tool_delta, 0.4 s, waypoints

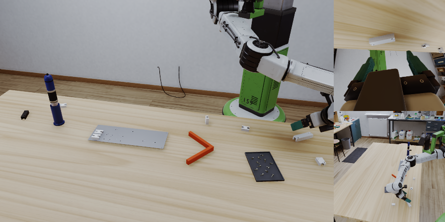R 537 640 926, -19 72 66, -96 2 -29, 94. Base. Camera 721, 0 53 85, 100 0 0

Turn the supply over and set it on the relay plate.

R527482529495497496500
